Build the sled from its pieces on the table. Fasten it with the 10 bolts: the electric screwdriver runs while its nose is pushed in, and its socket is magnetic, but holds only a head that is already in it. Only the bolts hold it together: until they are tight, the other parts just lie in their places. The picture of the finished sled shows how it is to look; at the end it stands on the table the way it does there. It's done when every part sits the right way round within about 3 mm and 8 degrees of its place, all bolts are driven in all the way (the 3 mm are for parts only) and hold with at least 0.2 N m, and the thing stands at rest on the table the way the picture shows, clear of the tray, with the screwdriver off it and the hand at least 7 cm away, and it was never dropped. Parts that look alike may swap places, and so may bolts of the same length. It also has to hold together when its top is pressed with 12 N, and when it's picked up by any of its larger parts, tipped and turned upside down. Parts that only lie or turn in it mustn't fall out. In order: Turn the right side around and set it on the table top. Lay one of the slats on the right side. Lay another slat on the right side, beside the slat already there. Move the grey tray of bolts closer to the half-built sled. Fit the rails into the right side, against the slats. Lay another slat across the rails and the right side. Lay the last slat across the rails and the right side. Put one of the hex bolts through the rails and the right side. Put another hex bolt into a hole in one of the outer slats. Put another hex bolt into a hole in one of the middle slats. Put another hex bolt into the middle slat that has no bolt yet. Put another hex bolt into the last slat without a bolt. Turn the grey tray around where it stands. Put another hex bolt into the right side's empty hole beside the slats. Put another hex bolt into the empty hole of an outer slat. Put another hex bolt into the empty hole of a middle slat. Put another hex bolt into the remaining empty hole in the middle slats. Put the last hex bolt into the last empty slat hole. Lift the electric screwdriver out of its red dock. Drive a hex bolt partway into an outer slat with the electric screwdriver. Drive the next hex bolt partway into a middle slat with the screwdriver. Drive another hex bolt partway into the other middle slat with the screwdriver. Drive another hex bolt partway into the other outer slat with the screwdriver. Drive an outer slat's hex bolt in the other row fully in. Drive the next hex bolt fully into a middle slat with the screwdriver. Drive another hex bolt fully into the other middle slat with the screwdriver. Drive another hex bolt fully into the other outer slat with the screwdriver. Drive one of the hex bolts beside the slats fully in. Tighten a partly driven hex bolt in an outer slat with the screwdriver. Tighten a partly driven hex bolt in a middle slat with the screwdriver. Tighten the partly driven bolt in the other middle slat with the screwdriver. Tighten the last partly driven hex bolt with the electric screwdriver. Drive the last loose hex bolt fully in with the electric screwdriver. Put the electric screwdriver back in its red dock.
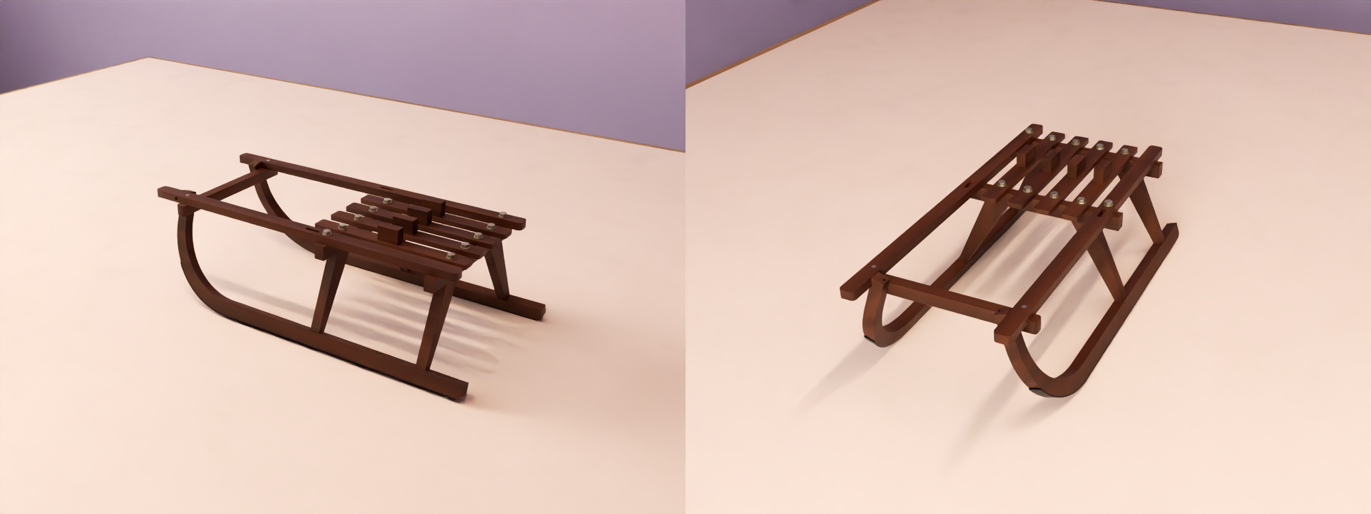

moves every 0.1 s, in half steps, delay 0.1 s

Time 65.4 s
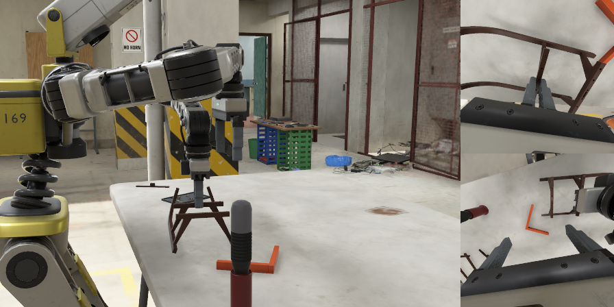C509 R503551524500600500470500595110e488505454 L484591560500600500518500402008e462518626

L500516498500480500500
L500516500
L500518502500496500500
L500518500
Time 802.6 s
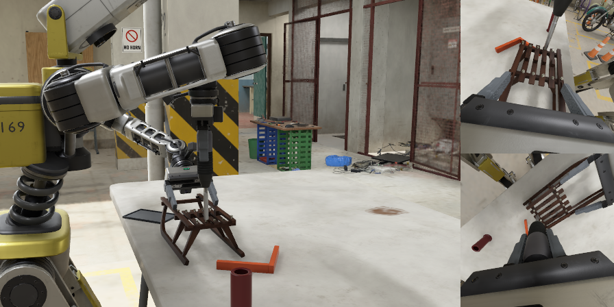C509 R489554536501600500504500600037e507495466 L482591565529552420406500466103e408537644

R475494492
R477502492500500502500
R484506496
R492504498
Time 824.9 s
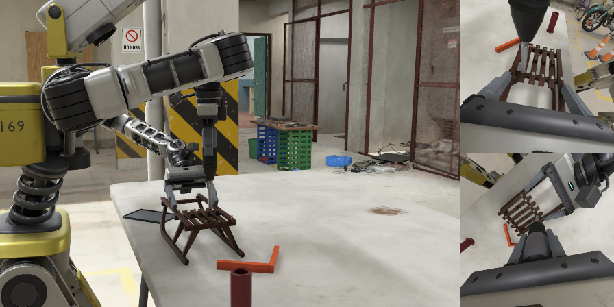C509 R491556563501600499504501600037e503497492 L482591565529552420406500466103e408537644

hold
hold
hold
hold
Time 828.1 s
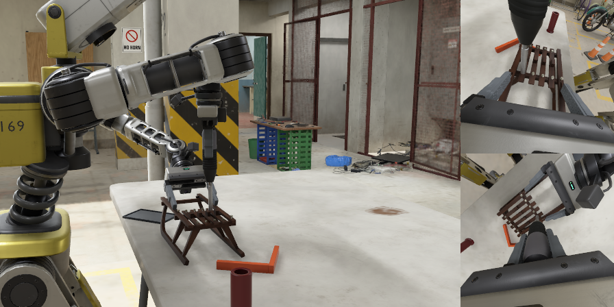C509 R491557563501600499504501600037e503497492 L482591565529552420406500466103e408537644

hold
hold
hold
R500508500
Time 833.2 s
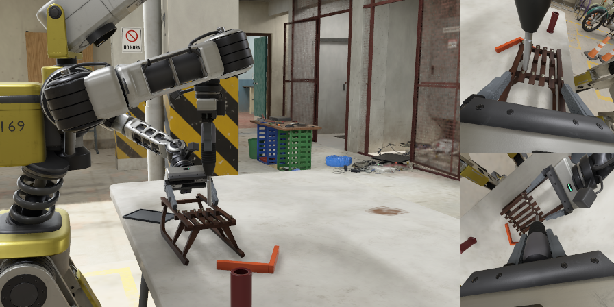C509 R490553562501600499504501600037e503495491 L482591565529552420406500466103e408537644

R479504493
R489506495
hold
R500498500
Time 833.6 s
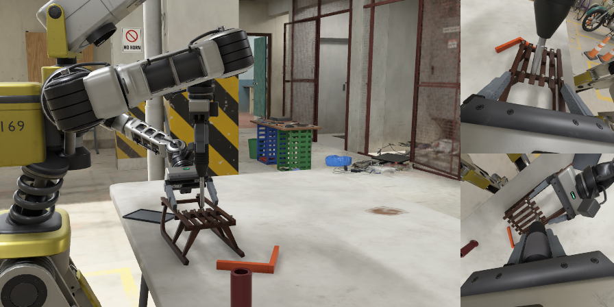C509 R486553561501600500504500600037e503495490 L482591565529552420406500466103e408537644

R500498500
hold
hold
hold
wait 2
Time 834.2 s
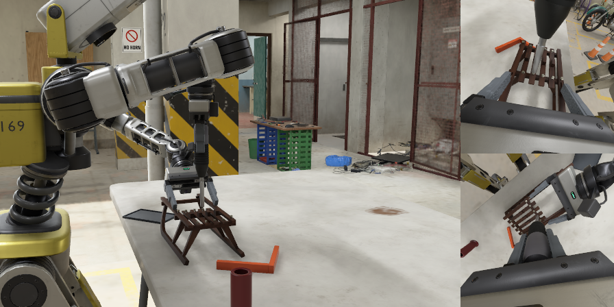C509 R486553561500600500504500600037e503495490 L482591565529552420406500466103e408537644

hold
hold
hold
hold
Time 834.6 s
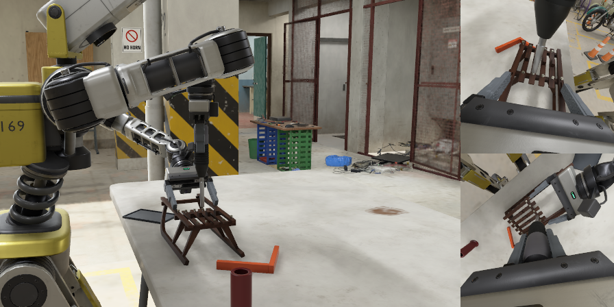C509 R486553561500600500504500600037e503495490 L482591565529552420406500466103e408537644

hold
hold
hold
hold
hold
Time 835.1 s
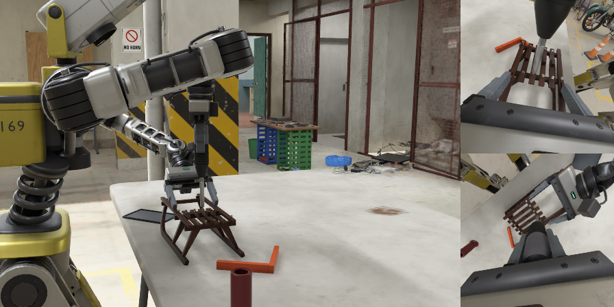C509 R486553561500600500504500600037e503495490 L482591565529552420406500466103e408537644

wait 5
R500500500
R500502500500500498500
hold
R502502500
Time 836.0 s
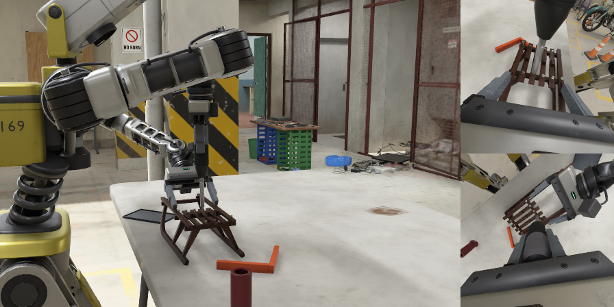C509 R486554560501600500504500600037e503495490 L482591565529552420406500466103e408537644

hold
R500502500
hold
R500502500
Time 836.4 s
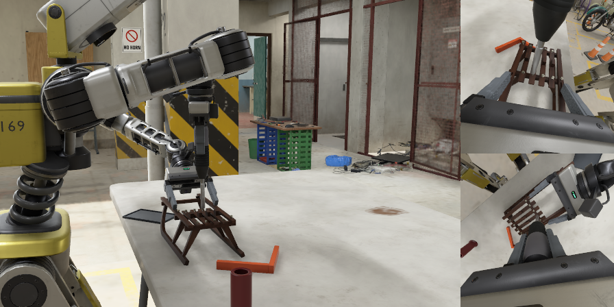C509 R486554560501600500504500600037e503495490 L482591565529552420406500466103e408537644

hold
hold
R501502502
hold
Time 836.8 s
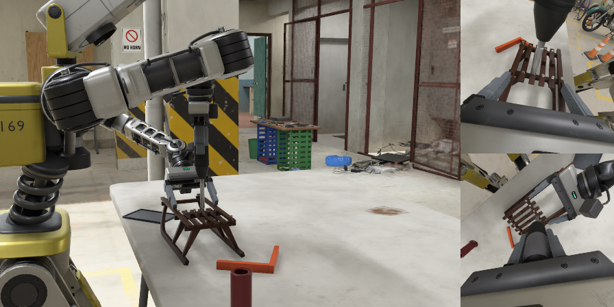C509 R486555560501600500504500600037e503495490 L482591565529552420406500466103e408537644

hold
R500506500
R500508500
R501510502
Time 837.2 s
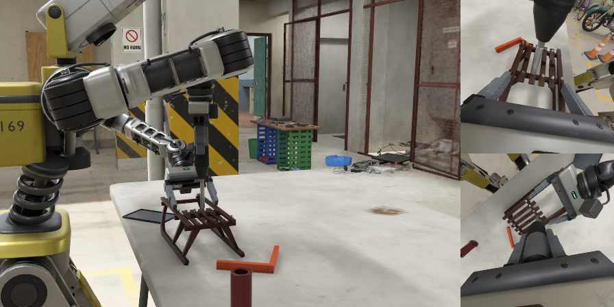C509 R486555560501600500504500600037e503495491 L482591565529552420406500466103e408537644

R501510502
R501510502
R501510502
hold
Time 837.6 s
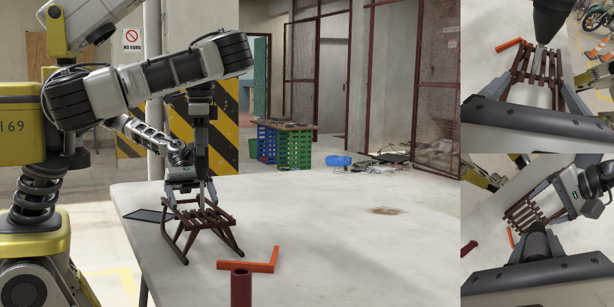C509 R486556561501600500504500600037e503496491 L482591565529552420406500466103e408537644

hold
hold
hold
hold
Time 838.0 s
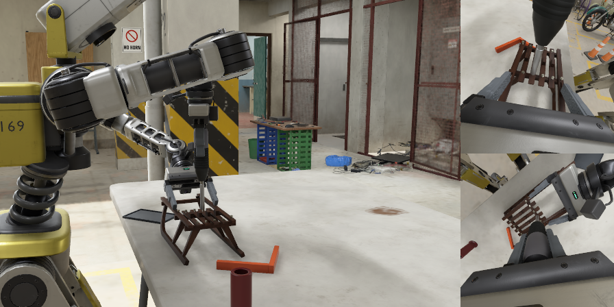C509 R486556561501600500504500600037e503496491 L482591565529552420406500466103e408537644

hold
hold
hold
hold
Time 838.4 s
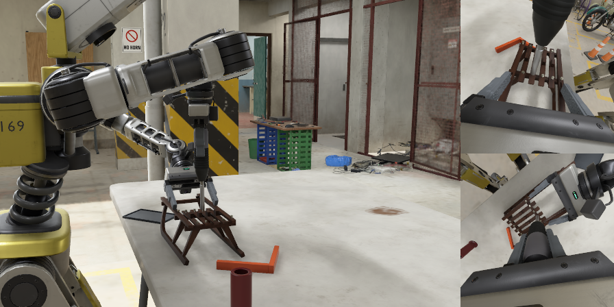C509 R486556561501600500504500600037e503496491 L482591565529552420406500466103e408537644

hold
hold
hold
hold
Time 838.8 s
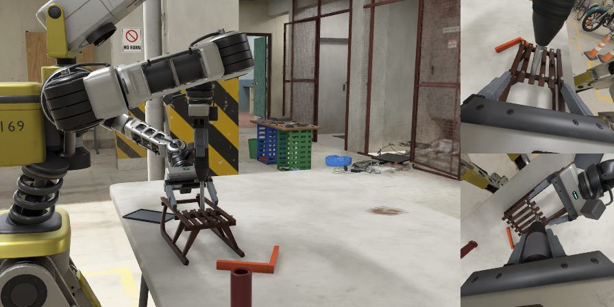C509 R486556561501600500504500600037e503496491 L482591565529552420406500466103e408537644

hold
hold
hold
hold
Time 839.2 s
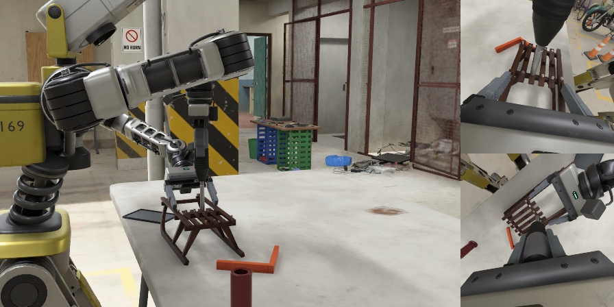C509 R486556561501600500504500600037e503496491 L482591565529552420406500466103e408537644

hold
hold
hold
hold
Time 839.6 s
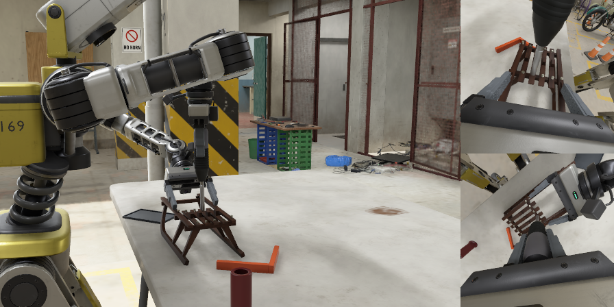C509 R486556561501600500504500600037e503496491 L482591565529552420406500466103e408537644

R502506500
R502508500
R502508500
hold
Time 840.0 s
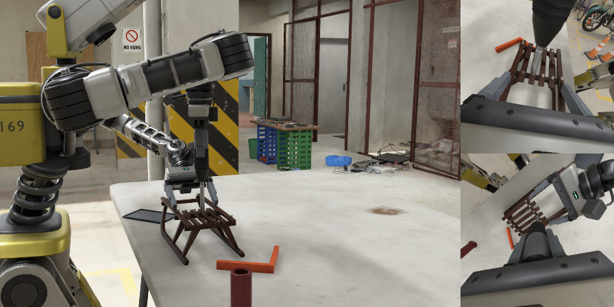C509 R486556560501600500504500600037e503496491 L482591565529552420406500466103e408537644

R502508500
hold
hold
hold
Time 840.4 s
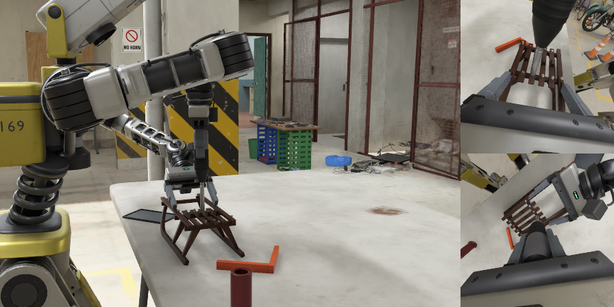C509 R486557560501600500504500600037e503496491 L482591565529552420406500466103e408537644

hold
hold
hold
R501508502
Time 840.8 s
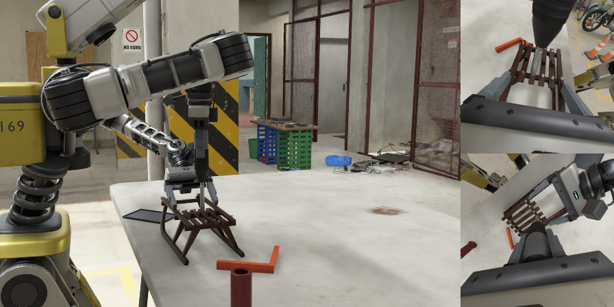C509 R486557560501600500504500600037e503497491 L482591565529552420406500466103e408537644

hold
hold
hold
hold
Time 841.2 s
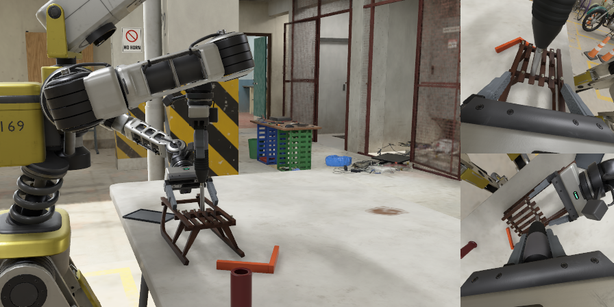C509 R486557561501600500504500600037e503497491 L482591565529552420406500466103e408537644

hold
hold
hold
R502508500
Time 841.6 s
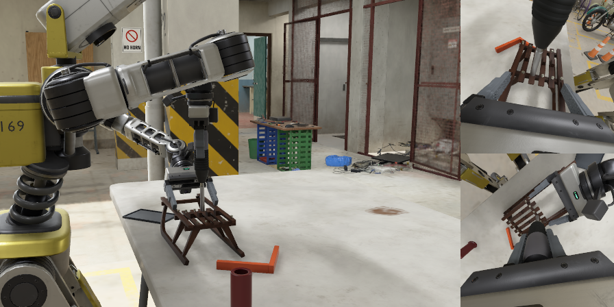C509 R486557561501600500504500600037e503497491 L482591565529552420406500466103e408537644

hold
hold
hold
R502508500500500500500
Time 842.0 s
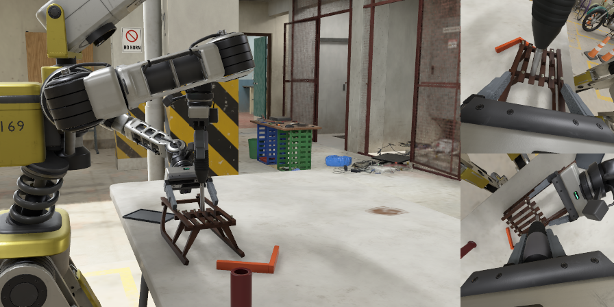C509 R486557560501600500504500600037e503497491 L482591565529552420406500466103e408537644

hold
hold
hold
hold
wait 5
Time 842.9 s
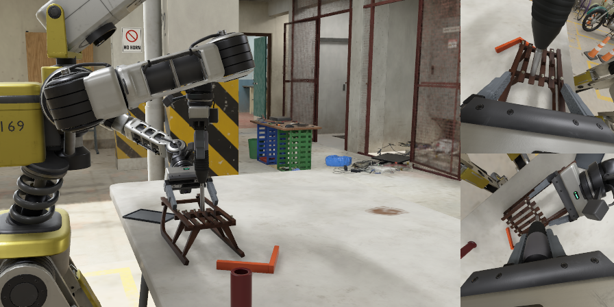C509 R486557560501600500504500600037e503497491 L482591565529552420406500466103e408537644

hold
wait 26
R502506500
R502496500
R502484500
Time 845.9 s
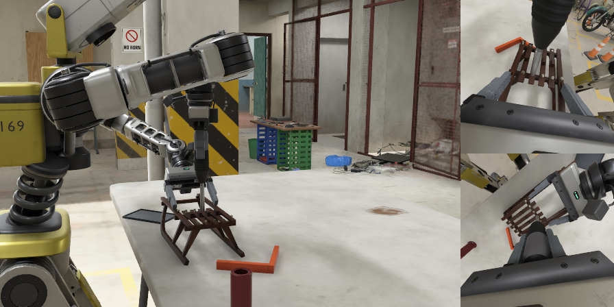C509 R486557560501600500504500600037e503497491 L482591565529552420406500466103e408537644

R502478500
R500472500
R488478497e494482499
R479488495
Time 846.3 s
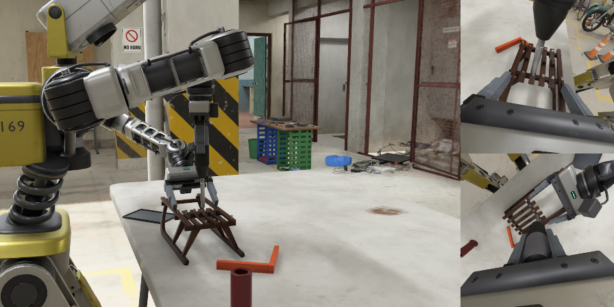C509 R486553560501600500504500600037e503495490 L482591565529552420406500466103e408537644

R477498494
R483506496501500502500
R490506498
hold
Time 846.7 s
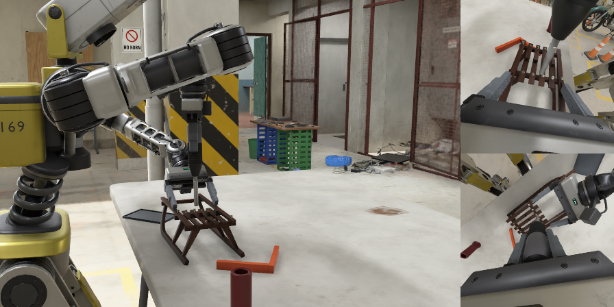C509 R482553559501600500504500600037e503494490 L482591565529552420406500466103e408537644

hold
hold
hold
hold
